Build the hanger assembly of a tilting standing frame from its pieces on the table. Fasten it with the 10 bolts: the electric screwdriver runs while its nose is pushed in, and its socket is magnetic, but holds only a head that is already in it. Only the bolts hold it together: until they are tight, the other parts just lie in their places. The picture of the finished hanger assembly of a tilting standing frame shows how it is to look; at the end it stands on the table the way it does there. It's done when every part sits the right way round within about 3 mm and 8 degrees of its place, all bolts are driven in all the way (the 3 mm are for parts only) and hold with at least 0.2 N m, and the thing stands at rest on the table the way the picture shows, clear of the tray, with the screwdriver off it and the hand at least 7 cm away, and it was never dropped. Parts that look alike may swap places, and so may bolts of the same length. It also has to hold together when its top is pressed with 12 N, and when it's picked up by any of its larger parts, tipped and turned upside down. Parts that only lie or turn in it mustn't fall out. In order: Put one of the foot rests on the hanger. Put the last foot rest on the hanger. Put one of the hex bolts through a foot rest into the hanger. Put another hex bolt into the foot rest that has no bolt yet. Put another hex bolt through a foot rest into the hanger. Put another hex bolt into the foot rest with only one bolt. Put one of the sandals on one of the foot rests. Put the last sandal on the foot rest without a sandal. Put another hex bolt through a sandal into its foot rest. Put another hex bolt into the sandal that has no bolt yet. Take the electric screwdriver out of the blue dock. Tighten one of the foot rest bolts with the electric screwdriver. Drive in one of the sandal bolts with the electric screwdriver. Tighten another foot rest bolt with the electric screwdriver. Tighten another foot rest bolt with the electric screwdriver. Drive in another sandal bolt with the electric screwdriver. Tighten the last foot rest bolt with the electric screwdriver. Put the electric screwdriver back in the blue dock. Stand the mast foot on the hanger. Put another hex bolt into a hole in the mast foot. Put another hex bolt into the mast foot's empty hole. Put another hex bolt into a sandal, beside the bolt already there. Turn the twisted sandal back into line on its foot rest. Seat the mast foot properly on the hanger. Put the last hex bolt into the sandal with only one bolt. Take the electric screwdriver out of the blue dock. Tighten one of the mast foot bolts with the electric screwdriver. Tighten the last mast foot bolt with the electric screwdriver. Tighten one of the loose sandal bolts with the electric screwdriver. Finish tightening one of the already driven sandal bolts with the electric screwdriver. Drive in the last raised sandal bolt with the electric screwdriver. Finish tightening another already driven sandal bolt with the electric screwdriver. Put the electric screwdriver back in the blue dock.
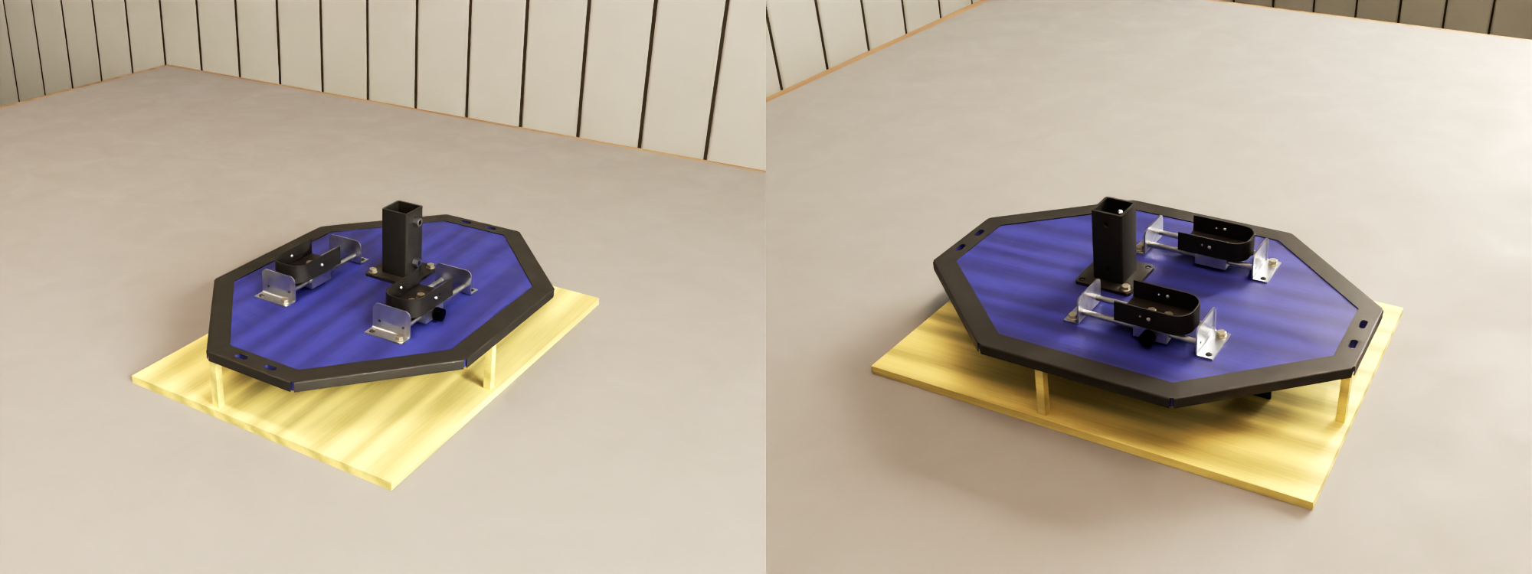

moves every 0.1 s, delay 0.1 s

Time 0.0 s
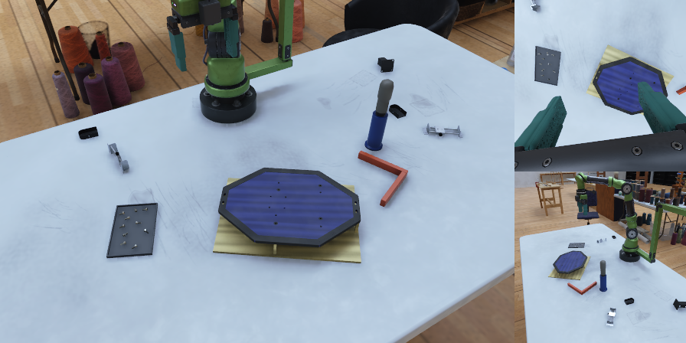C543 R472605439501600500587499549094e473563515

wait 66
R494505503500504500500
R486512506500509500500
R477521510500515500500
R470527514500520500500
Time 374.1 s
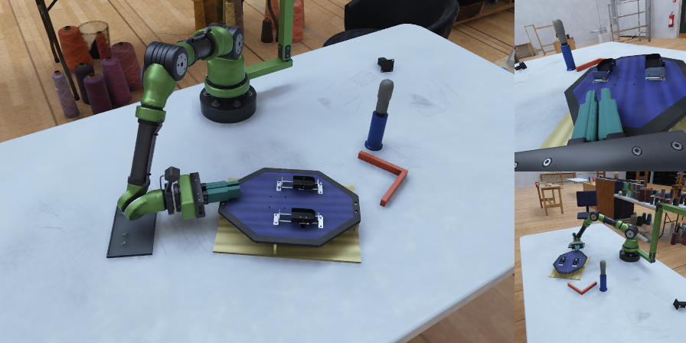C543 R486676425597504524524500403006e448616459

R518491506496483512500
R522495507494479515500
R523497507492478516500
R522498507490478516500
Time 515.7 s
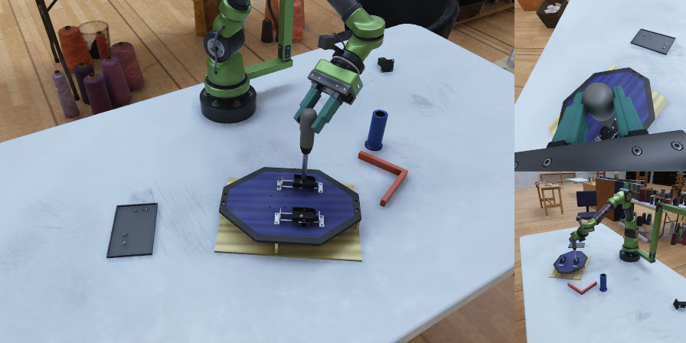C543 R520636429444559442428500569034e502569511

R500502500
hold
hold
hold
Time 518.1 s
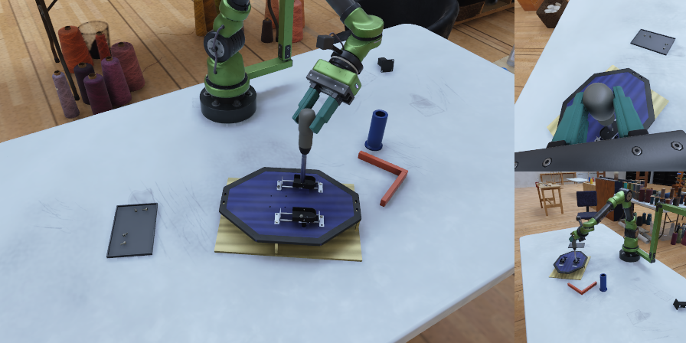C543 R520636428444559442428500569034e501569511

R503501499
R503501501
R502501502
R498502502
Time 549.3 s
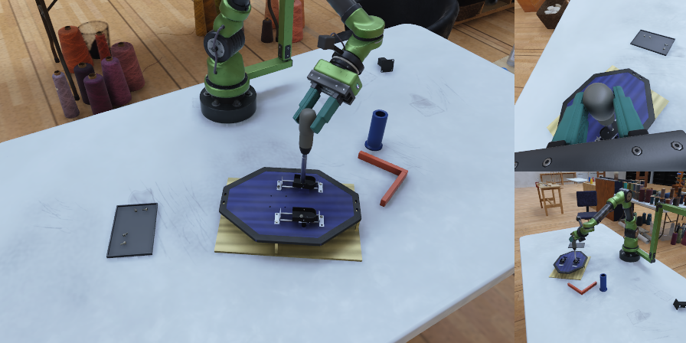C543 R520636429444559441428500569034e502569511

R499501503
R498502502
R497502501
R497501500
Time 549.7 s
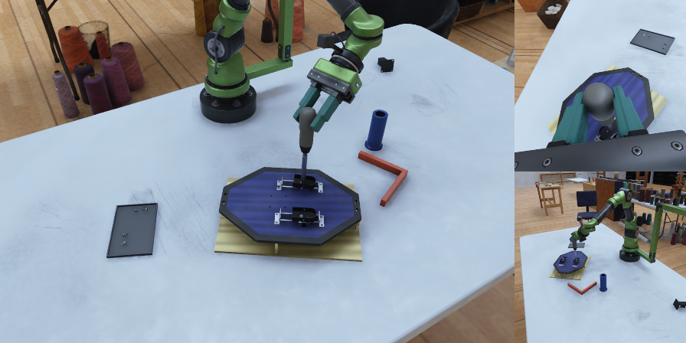C543 R520636430444559441428501569034e501569512

R497501499
R500502498
R502502498
hold
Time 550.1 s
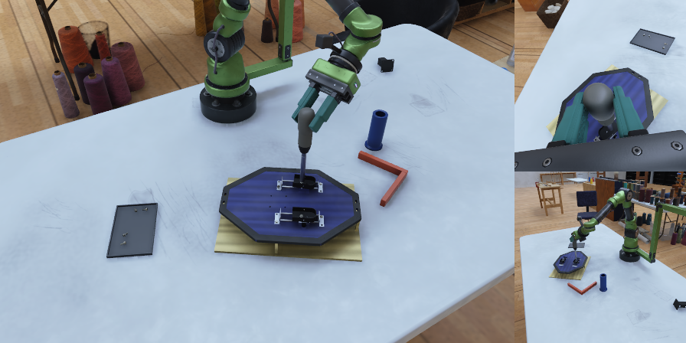C543 R520636429444559442428500569034e501569512

hold
hold
R500502500
hold
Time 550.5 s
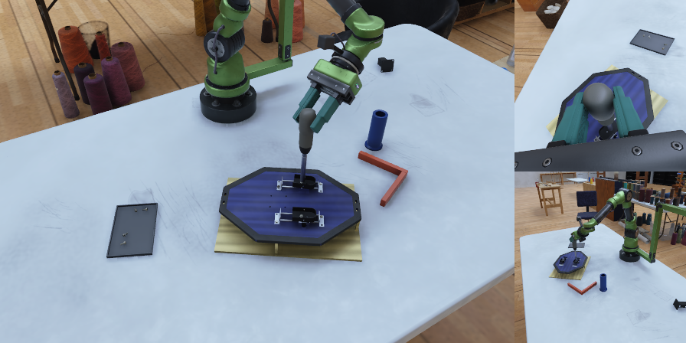C543 R520636429444559442428500569034e502569511

hold
hold
hold
hold
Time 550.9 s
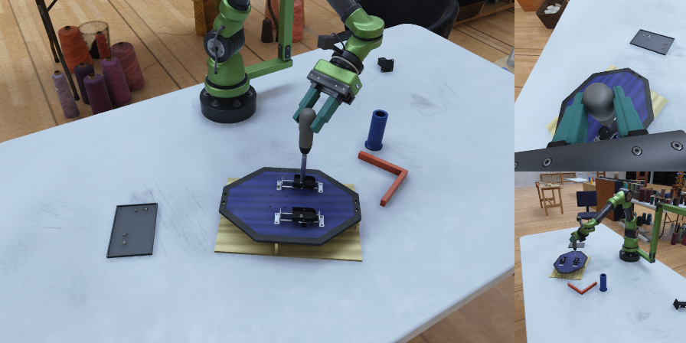C543 R520636429444559442428500569034e502569511

R500502500
R500504500
R501505500
hold
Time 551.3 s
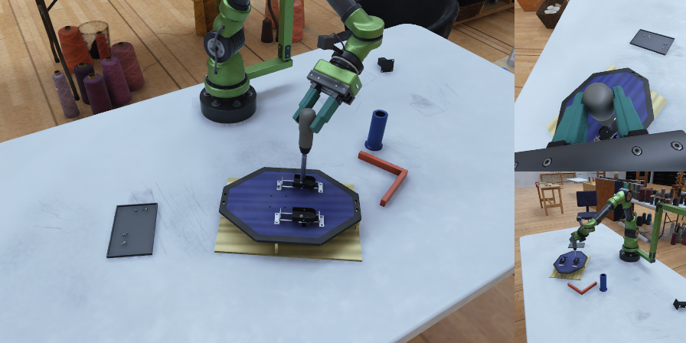C543 R520636429444559442428500569034e502569511

hold
R500504501
hold
R501501501
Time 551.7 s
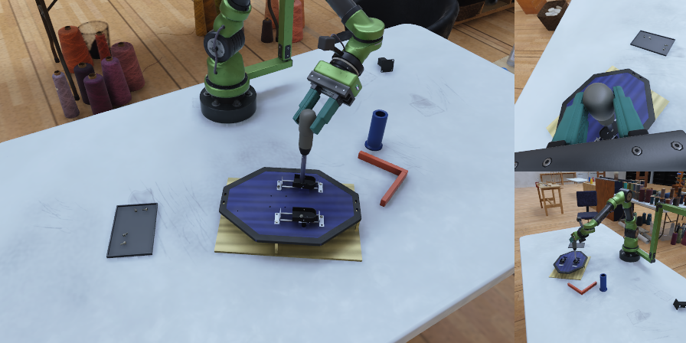C543 R520636429443557441428500569034e502569511

R501500500
R500500500
hold
hold
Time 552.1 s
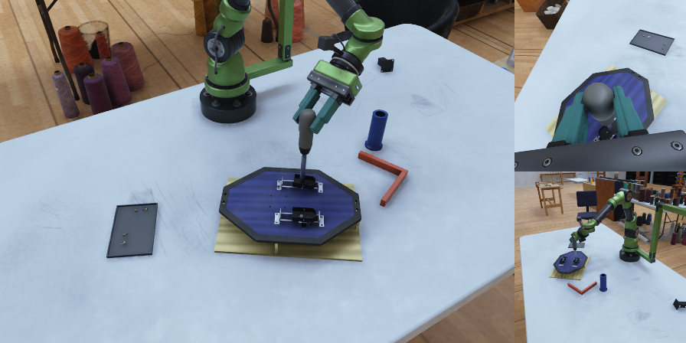C543 R520636429444558442428500569034e502569511

hold
hold
hold
hold
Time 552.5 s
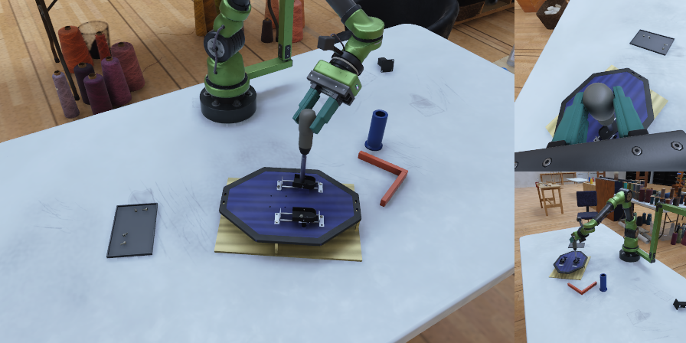C543 R520636429444558441428500569034e502569511

R501501500
R500505500
R500507500
hold
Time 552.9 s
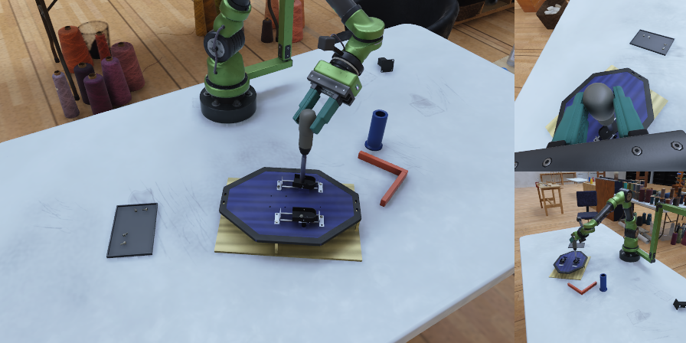C543 R520637429444558441428500569034e502569511

R500504500
hold
R500504500
hold
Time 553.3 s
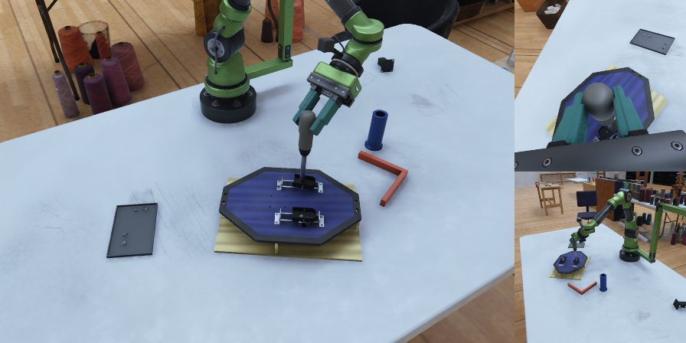C543 R520637429444558441428500569034e502569511

hold
hold
R499504500
hold
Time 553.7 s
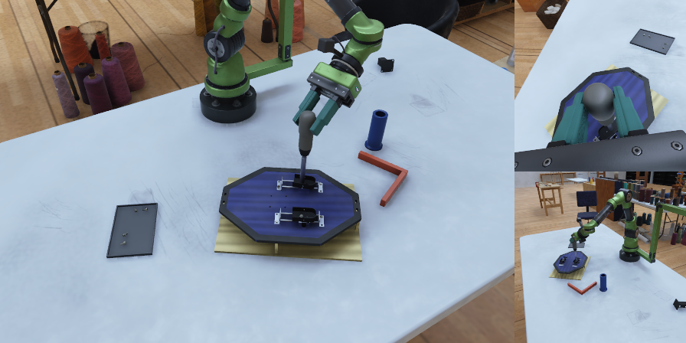C543 R520638429444558441428500569034e502569511

hold
hold
hold
R500504501
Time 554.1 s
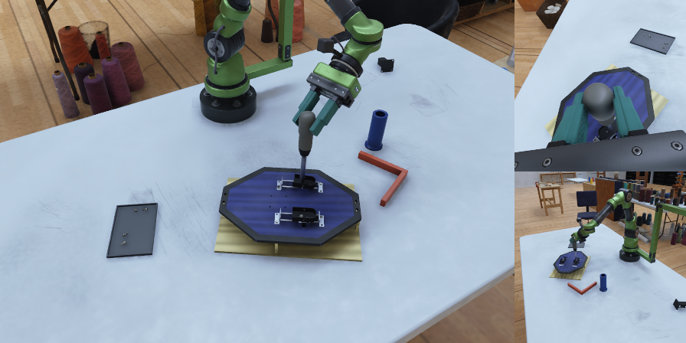C543 R520638429444558441428500569034e502569511

hold
R500504500
R499503499
R499500499
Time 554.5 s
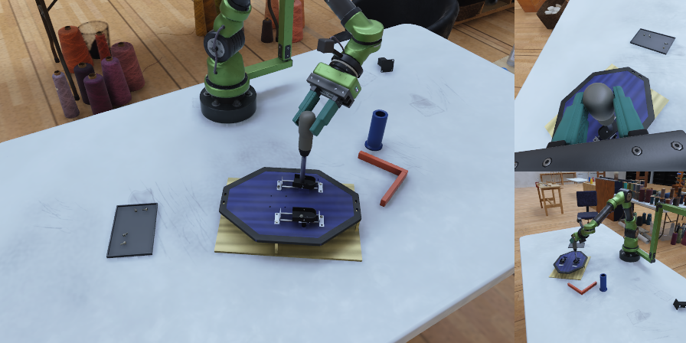C543 R520638429444558441428500569034e502569511

R499498499
R499499500
hold
hold
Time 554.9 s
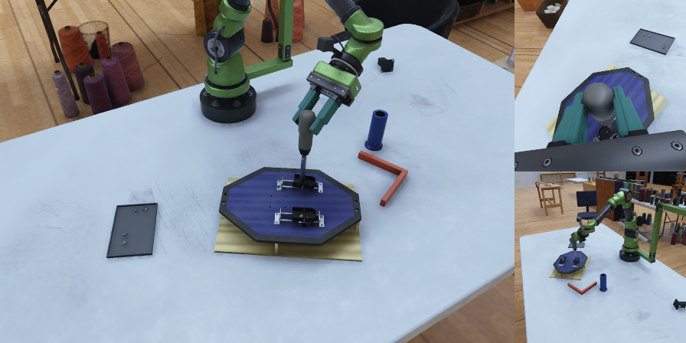C543 R520637429444559442428500569034e502569511

hold
hold
hold
hold
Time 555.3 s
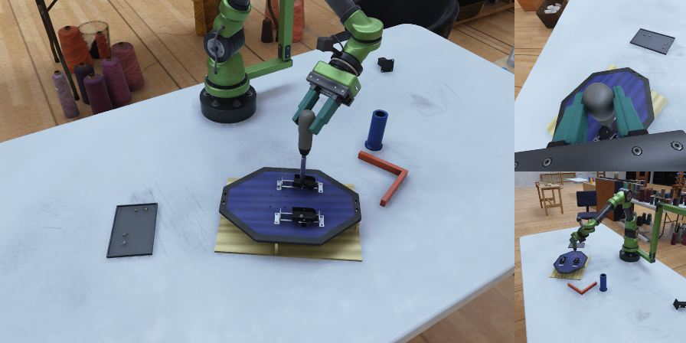C543 R520637429444559442428500569034e502569511

R500502500
R500506500
R500507500
hold
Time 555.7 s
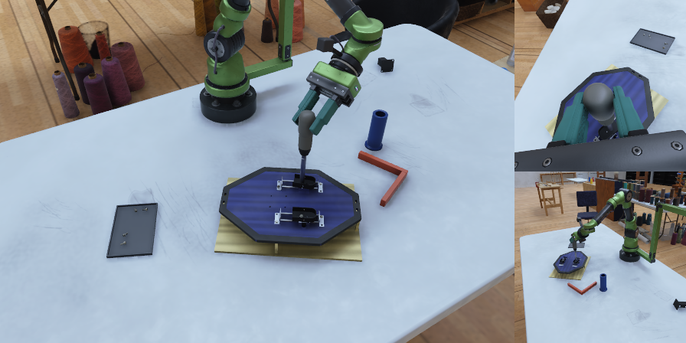C543 R520638429444559441428500569034e502569511

R500502500
R499499500
R499497500
hold
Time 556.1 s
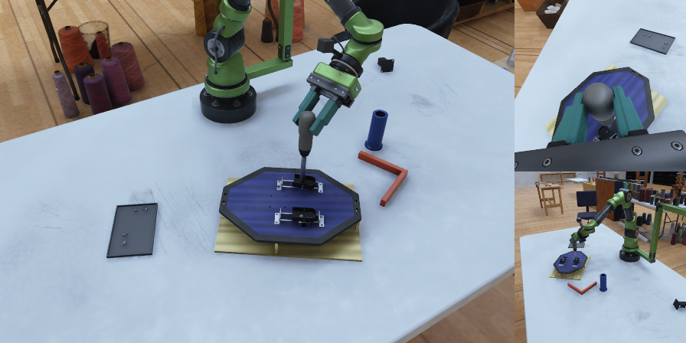C543 R520637429444558441428500569034e502569511

hold
hold
hold
hold
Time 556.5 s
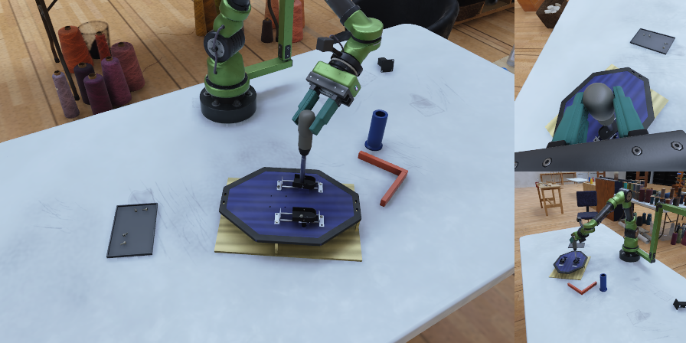C543 R520637429444559442428500569034e502569511

hold
hold
hold
hold
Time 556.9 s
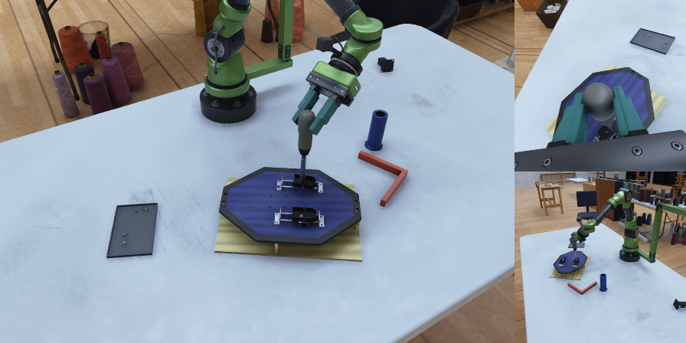C543 R520637429444559442428500569034e502569511

hold
hold
hold
hold
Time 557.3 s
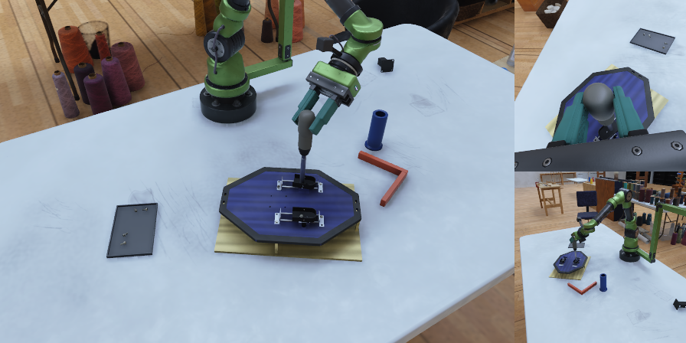C543 R520637429444559442428500569034e502569511

hold
hold
hold
hold
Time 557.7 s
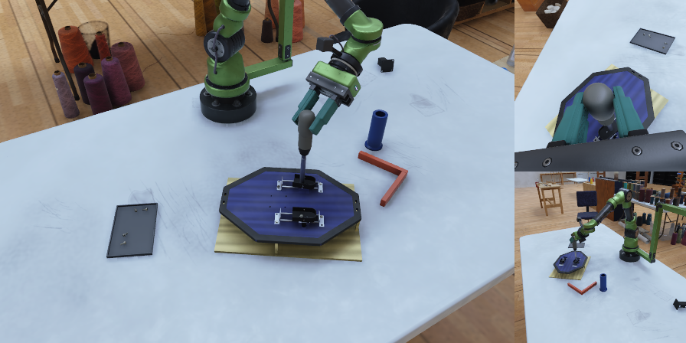C543 R520637429444559442428500569034e502569511

hold
hold
hold
hold
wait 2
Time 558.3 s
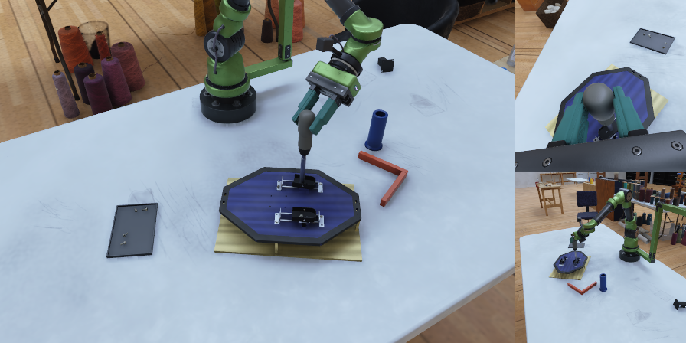C543 R520637429444559442428500569034e502569511

hold
hold
hold
hold
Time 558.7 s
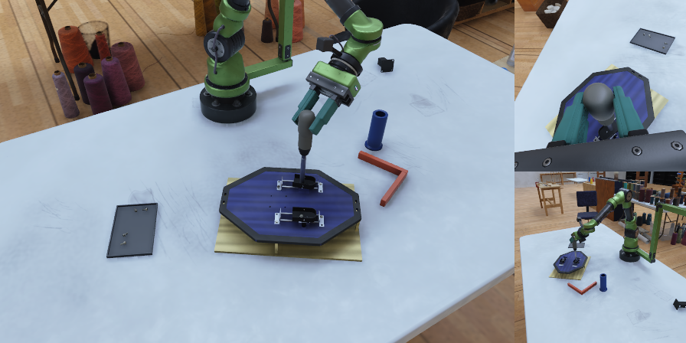C543 R520637429444559442428500569034e502569511

hold
hold
hold
hold
hold
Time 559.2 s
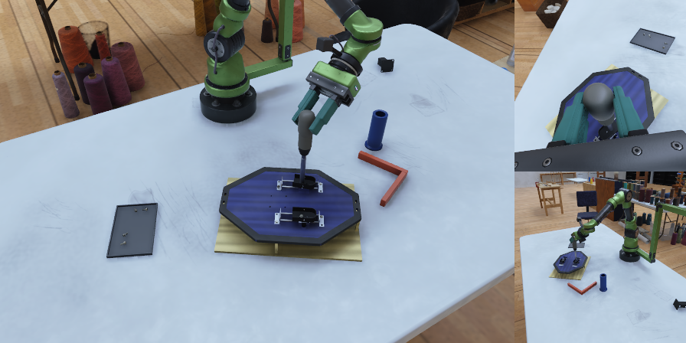C543 R520637429444559442428500569034e502569511

hold
hold
hold
hold
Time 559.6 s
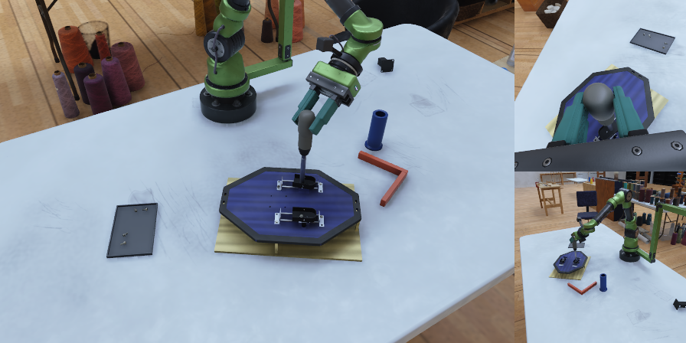C543 R520637429444559442428500569034e502569511

hold
hold
hold
hold
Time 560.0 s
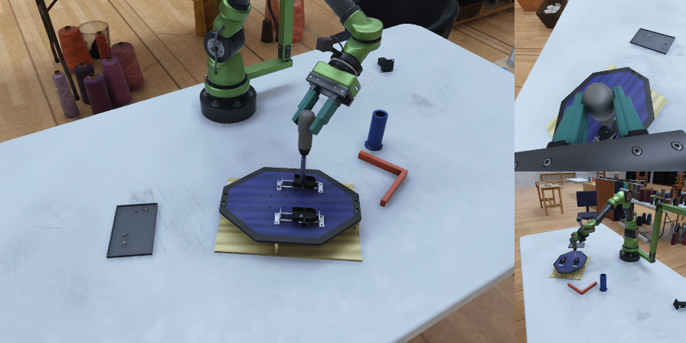C543 R520637429444559442428500569034e502569511

hold
hold
hold
hold
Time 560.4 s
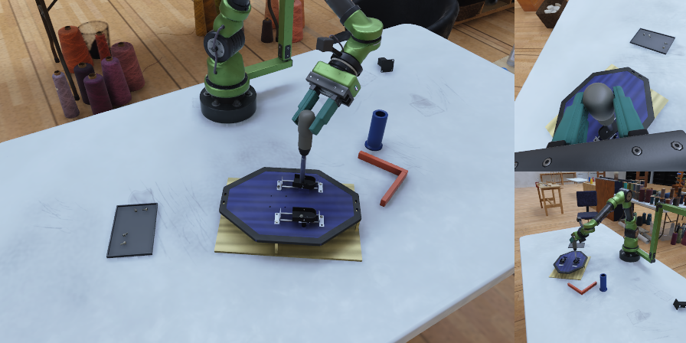C543 R520637429444559442428500569034e502569511

hold
hold
hold
hold
